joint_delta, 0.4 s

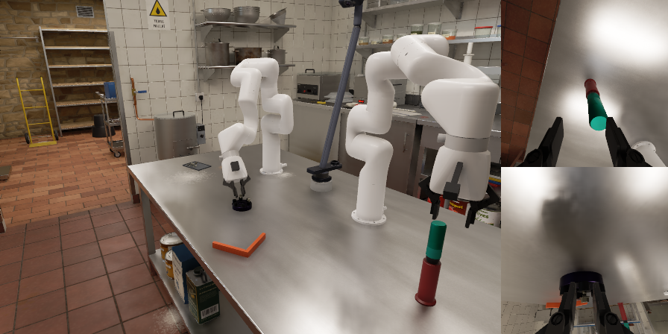R joints 22 8 9 146 89 26 54, 402 -76 49, 10 59 -80, -96 27 8, 22. L joints 2 0 -61 112 1 68 -39, 303 737 254, 0 0 -100, 34 -94 0, 56. Camera 1022 1076 584, -48 -82 -31, -86 51 -2

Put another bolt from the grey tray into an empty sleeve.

R500490500503487501515501
